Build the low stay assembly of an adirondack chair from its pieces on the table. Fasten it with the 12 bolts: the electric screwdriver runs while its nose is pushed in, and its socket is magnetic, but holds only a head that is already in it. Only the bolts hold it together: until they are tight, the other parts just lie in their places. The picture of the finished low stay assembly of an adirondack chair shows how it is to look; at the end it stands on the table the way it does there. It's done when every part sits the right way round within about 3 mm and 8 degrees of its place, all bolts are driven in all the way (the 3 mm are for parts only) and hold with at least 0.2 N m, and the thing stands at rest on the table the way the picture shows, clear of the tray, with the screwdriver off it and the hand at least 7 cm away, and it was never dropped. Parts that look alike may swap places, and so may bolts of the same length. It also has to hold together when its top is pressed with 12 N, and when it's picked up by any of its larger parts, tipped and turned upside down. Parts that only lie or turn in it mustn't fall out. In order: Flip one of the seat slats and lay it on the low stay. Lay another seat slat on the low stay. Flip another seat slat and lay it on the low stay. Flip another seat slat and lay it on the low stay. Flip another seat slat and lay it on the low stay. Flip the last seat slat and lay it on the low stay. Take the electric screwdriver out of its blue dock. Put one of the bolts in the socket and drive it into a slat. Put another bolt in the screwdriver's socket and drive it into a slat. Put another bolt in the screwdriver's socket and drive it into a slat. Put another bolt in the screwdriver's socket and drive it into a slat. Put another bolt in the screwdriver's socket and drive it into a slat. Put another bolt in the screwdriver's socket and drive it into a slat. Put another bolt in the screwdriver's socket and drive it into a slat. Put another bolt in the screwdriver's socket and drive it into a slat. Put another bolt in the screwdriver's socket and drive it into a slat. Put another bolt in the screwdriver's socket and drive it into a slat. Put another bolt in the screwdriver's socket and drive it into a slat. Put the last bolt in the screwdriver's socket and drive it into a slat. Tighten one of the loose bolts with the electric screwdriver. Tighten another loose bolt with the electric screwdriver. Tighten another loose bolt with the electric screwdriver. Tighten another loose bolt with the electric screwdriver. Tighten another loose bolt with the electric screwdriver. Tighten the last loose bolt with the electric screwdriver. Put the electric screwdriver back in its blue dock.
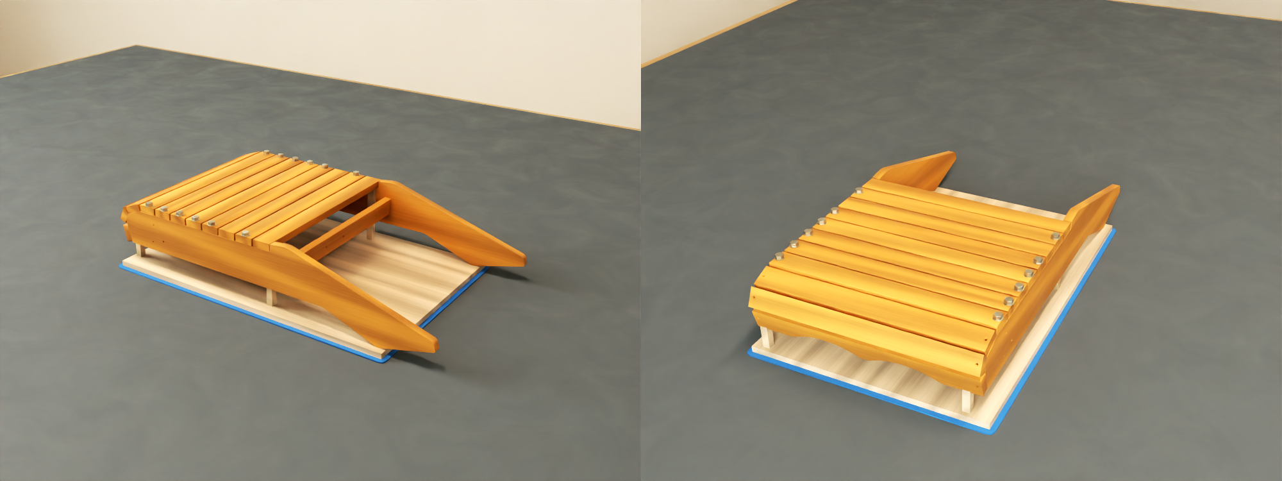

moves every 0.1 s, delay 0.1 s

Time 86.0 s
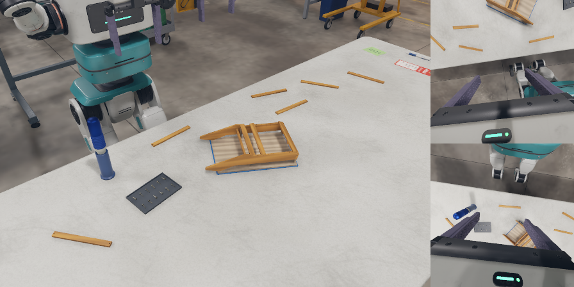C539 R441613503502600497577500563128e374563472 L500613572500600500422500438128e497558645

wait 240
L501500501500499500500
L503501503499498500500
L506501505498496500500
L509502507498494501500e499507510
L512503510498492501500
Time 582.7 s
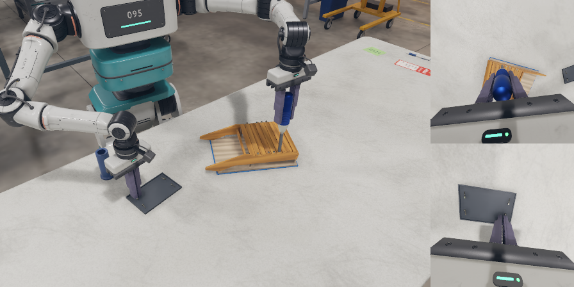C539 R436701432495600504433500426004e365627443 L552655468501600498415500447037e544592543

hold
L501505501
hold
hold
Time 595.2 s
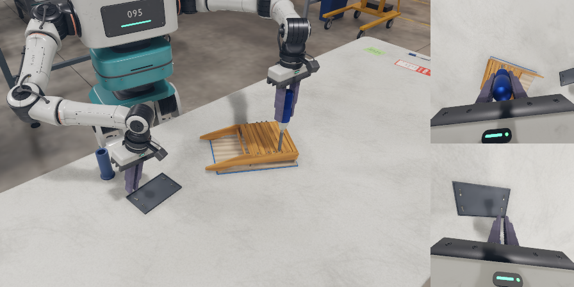C539 R434694430476597501434484427009e375622442 L552653468501600499419500441037e544591543

R502513499492496491500
R502510500495497494500
R501508500497499497500
R500508500
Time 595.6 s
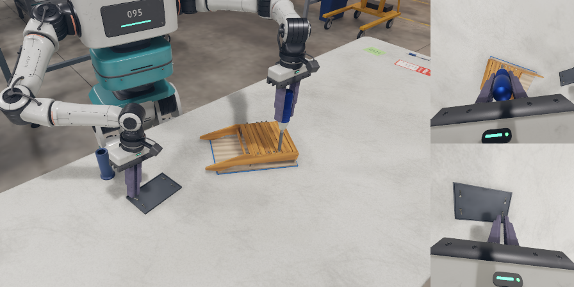C539 R435699430486599491435484425009e369625442 L552653468501600499419500441037e544591543

R500506499
R500505500
R500503502501500499500
R500501503502500498500
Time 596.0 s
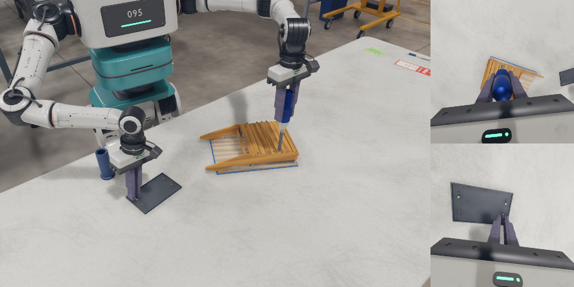C539 R435701430486599491435485425009e369626443 L552653468501600499419501441037e544591543

R500500502503500498500
R501500501505500497500
R501501501507500495500
R500502502507500495500
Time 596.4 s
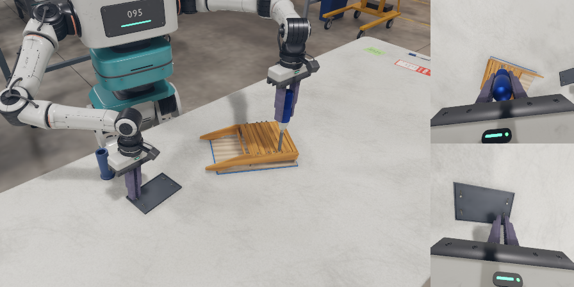C539 R435701431490599497435492425009e367626443 L552653468501600499419500441037e544591543

R500502501505500496500
R501502501503500498500
hold
R500502500
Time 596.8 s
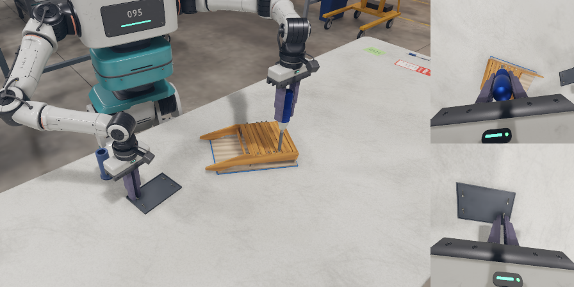C539 R435702431495600504434500425009e364626443 L552653468501600499419501441037e544591543

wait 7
R500502501500500500491
hold
hold
hold
R500502500
hold
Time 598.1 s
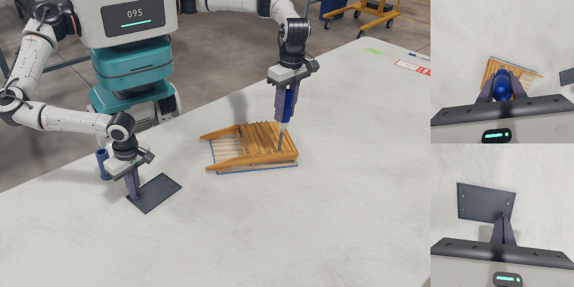C539 R435702431495600504434500424002e364626443 L552653468501600499419501441037e544591543

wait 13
R500498501500499500500 L498496500500501501500
R502488502501498499500 L493488501499502502500
R507479506502493496500 L483484504496504505500
R515478515503484492500 L465487508493507510500
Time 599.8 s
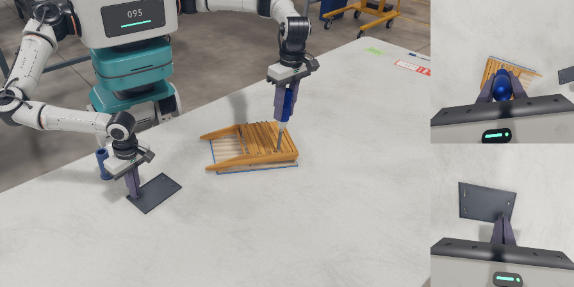C539 R436698432497600505437502423002e364625443 L550650468499600497418498443037e545590545

R522481524505477487500 L453493510491510514500
R527482527505474485500 L450497510490511515500
R528482527504473483500 L450497509489511515500
R529483526502473482500 L449495510488511514500
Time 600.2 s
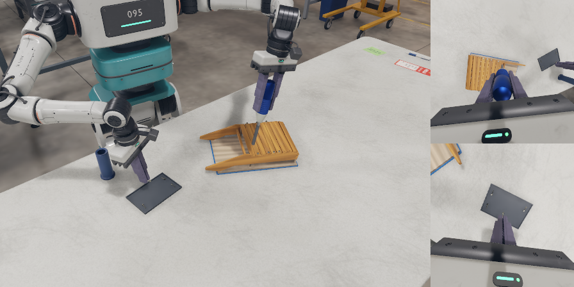C539 R445691440510599512464515408002e362624443 L532648472481597486413477456037e548593554

R528484526500473481500 L449493510488511514500e506510526
R528483527499474481500 L450493508487511513500
R528483527498475481500 L453494507488510512500
R528482526497476480500 L460494506489508510500
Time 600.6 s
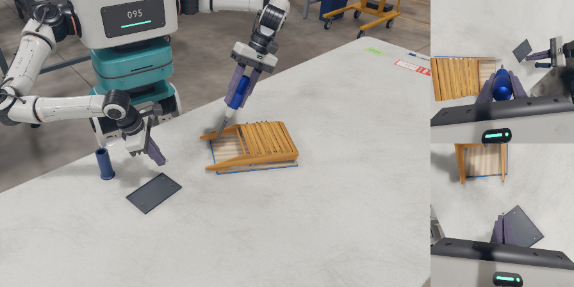C539 R458684452530593521509519402002e361626444 L510646475460588473415454477037e551598565

R525484524496479481500 L470495505491506508500
R520487520496483483500 L480497504494504506500
R516490515497487487500 L488498503496502504500
R511493511498491491500
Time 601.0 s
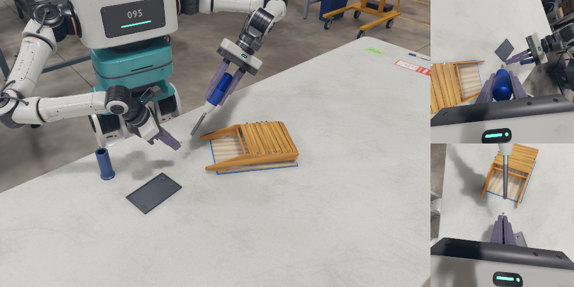C539 R469677462547583529543507410002e361629445 L496644477447578466419442492037e551602571

R506496507498495494500
R503498503499498497500 L500499500
hold
R500500500
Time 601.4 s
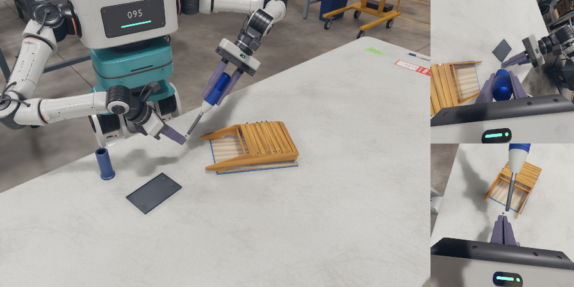C539 R473674466552579531552500414002e361631446 L495644477446577466420440493037e551602572

hold
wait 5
L499500501
L497501503
L496502504
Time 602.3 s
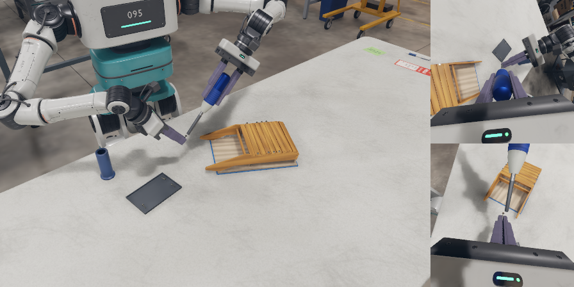C539 R473674466552579531552500414002e361631446 L494645477446577466420440493037e551603572

L496502504
L497502503
R499499500 L498502501
L499502500
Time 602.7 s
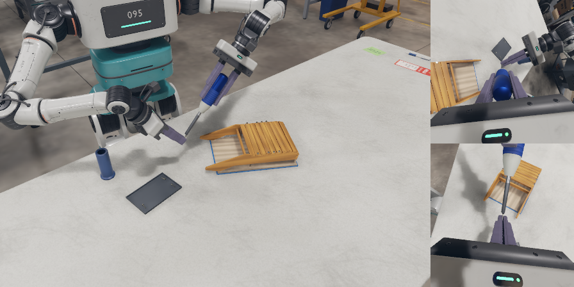C539 R473674466552579531552500414002e361631446 L493646479446577465420440493037e551603573

L499502501
hold
L501501501
L501501499500501500500
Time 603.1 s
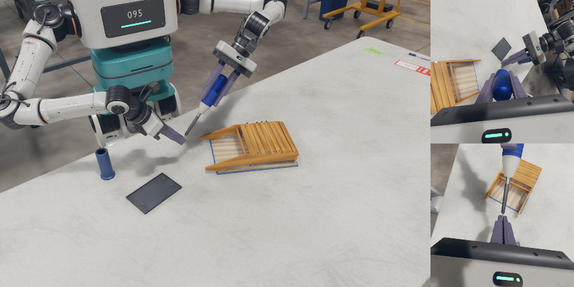C539 R473675465552580531552500414002e361631446 L493647479446576465420440493037e551603574

L500500498
L499499498
L498498499
hold
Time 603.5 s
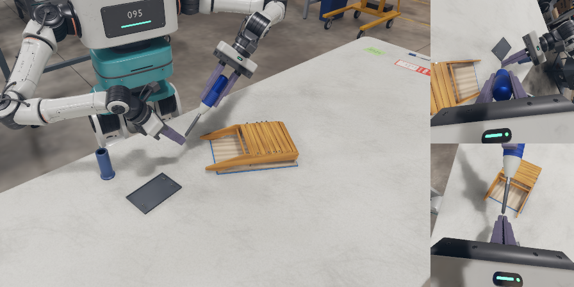C539 R473674465552580531551500414002e361631446 L493647478446577466420440493037e551603572

R501499501 L498499501
L498500501502497502500
L499500500505493504500
L499500500510486507500
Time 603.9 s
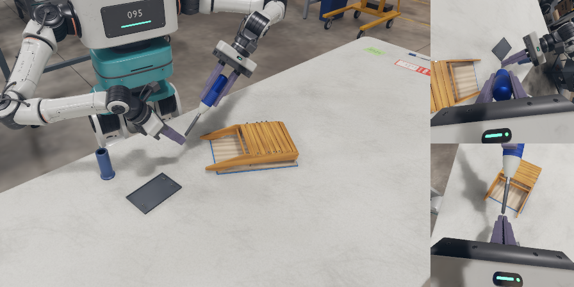C539 R473675465552580531551500414002e361631446 L493647478446577466422439487037e551603573

L499500500517476510500e501494499
Re500501500 L499501500522470512500
L499500499524467514500e500494499
L499500500525465515500
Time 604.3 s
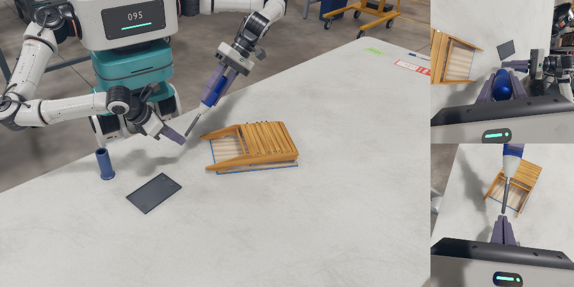C539 R473674465552580531551500414002e361630445 L492646479446577466449438440037e551600573

L499503501525465515500
L499501500524467514500
L499500500522470513500
L498500500516478510500
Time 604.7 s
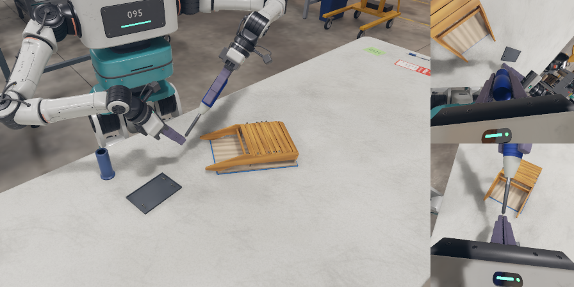C539 R473675465552580531552500414001e361631446 L492647480447578467500461408037e551599573

L499500500508490505500
L499500500502498501500
hold
hold
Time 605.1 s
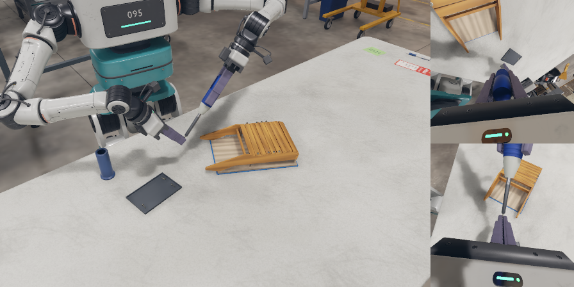C539 R473675465552580531552500414001e361631446 L491647480447578467511467406037e551599573

hold
hold
hold
hold
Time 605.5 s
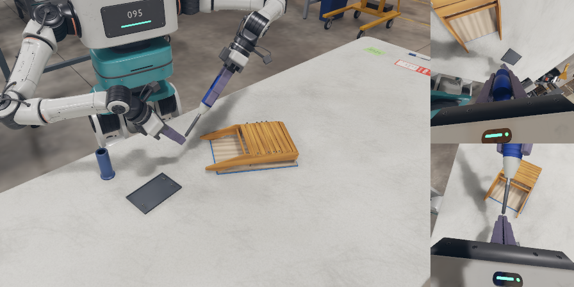C539 R473675465552580531552500414002e361631446 L491647480447578467511467406037e551599573

L499500501
L498500502
L499500502
L501500501
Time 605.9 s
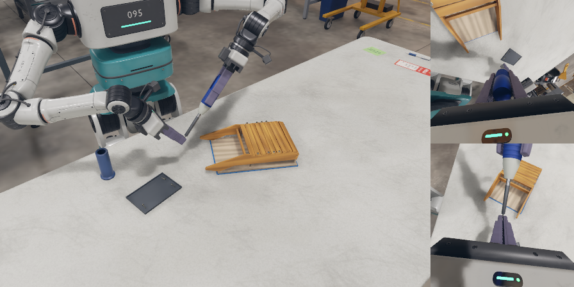C539 R473674466552579531552500414002e361631446 L491647480447578466511467406037e551599573

L502500500
L501500499
L500499498
L499498498
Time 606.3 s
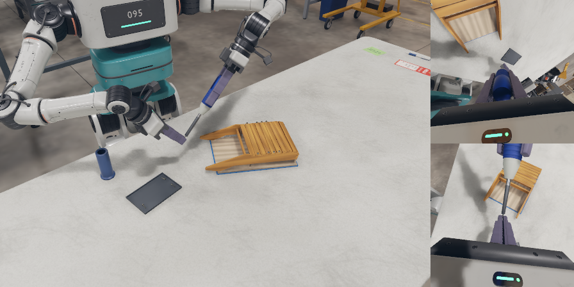C539 R473674466552579531552500414002e361631446 L491647479446578467510467406037e551599572

L498497499
hold
L498498501
L499499503
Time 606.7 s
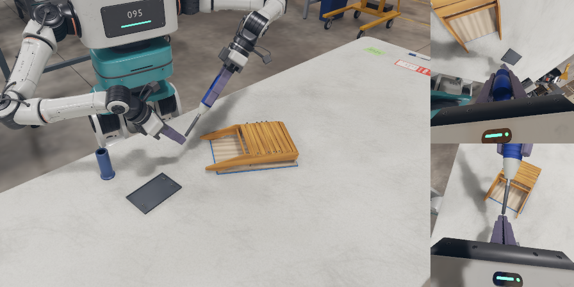C539 R473674465552579531552500414002e361631446 L491646479447578467510468406037e551599572

L499500502498503499500
L501501500495509497500
L501501500489518494500e500501499
L500501500482526490500
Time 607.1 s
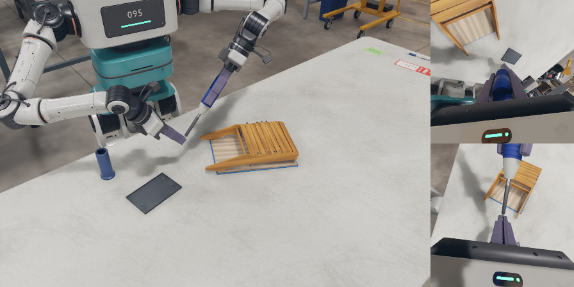C539 R473674466552579531552500414002e361631446 L491647479447578467500461408037e551599572

L500500501478531487500
L499500501476534486500
L500500501475535485500
L500499500475535485500
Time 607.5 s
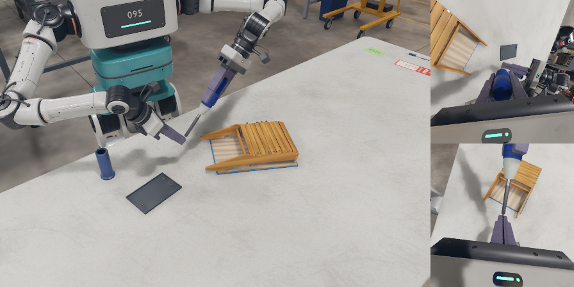C539 R473674465552580531552500414002e361631446 L492647479446577466446437444037e551602573

L500499500477533486500e500502498
L499500500479530488500
L499499500486520492500
L499499500494508497500
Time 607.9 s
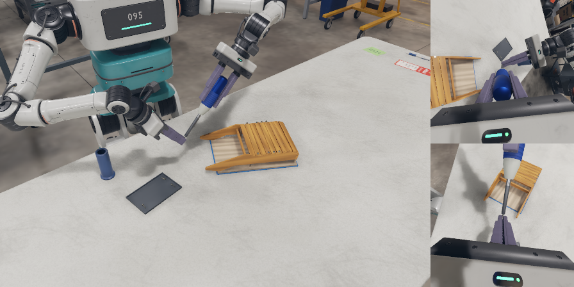C539 R473674465552580531552500414002e361632445 L493647478446577465421440491037e551603573

hold
hold
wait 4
R501500500500500500521
L500498501
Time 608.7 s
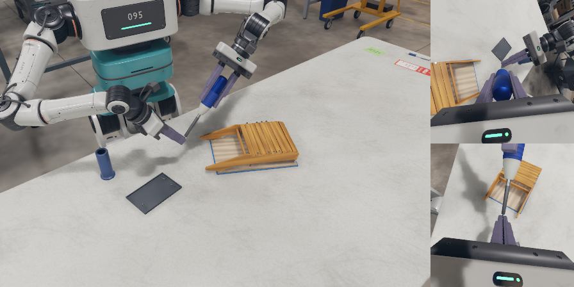C539 R473674465552580531552500414001e361632445 L492647478446577465420440493037e551603573

L500498502
L501498501
L501498500500500500500
hold
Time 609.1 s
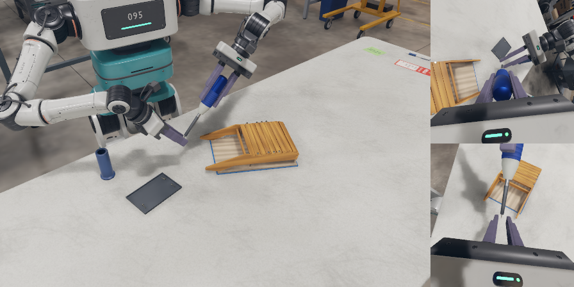C539 R473674465552580531552500414022e361632445 L492647479445576466420440493037e551603573

hold
hold
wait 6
R495499496499499500500 L503496502
R488497490496497499503 L509491504
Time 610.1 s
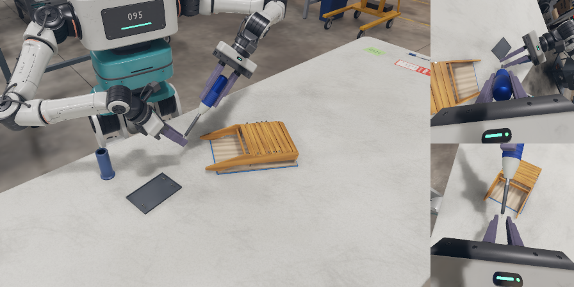C539 R473674465552580531552500414022e361631445 L493647478445576466420440493037e551603573

R485500484490490500500 L518489508503499498500
R486507479482482501496 L526492513506497495500
R488511476477478501500 L531495515508495492500
R488511475476476502492 L533498515509494491500
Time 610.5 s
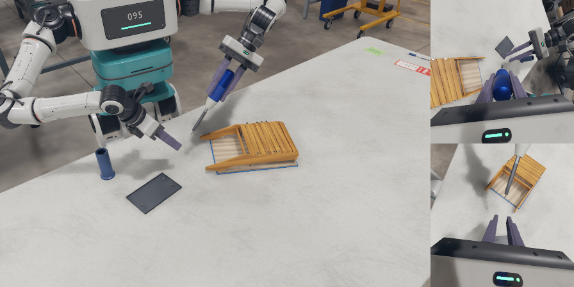C539 R467676457547585524567484428025e359628444 L502644483451581469418445487037e552600576

R487510475477475503500 L534500515509494491500
R488512475477474504494 L535502517509494491500
R488513475478473506500 L536502518509493490500
R488512475480473507500 L537502518509493490500e500491504
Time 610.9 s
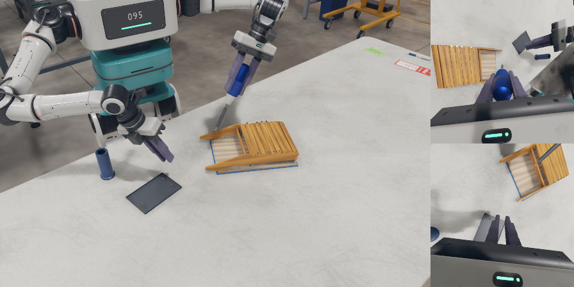C539 R462681446536593509589468468016e362624442 L517644491465591477413460472037e552597578

R487512475481473508500 L536502519509493490500
R486513475482472509496 L535501519509493490500
R486512476483471510500 L536500518508493489500
R486510476484471511500 L536499517508493489500
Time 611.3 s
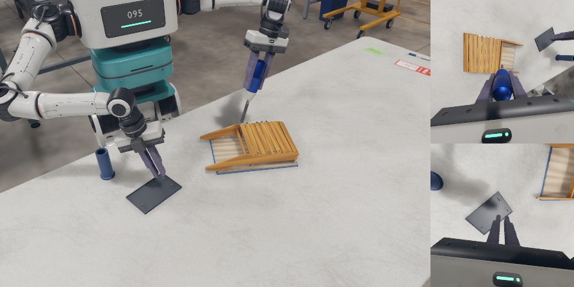C539 R457685437525597496596475510012e364620441 L531645498480597486412476460037e551595580

R487510476486472512500 L533498516507493490500
R487510475487473512500 L530498514506494491500
R489509478489475512500 L524501512505496493500
R492508482491479511503 L516503508503497495500
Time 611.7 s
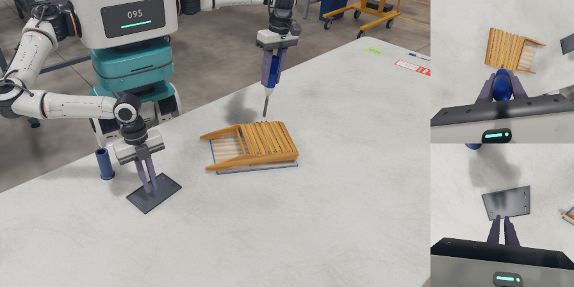C539 R452690426513598483584498554012e368617440 L546645506496600495414494449037e551594581

R494506487494485508500 L509505504502498497500
R495503491496490506500 L504506502
R497501494498494504500 L500504500500500499500
R499500498499498501495
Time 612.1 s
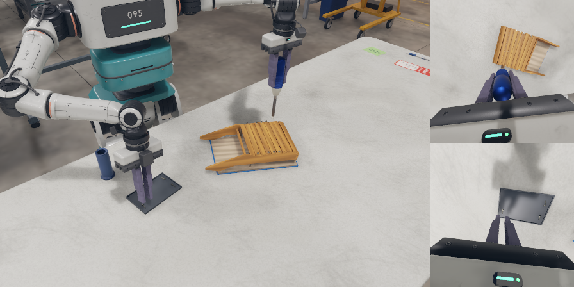C539 R448693420504597475567516573015e372615439 L551647508501600499415500447037e551594581

hold
hold
R500500500500500500505
hold
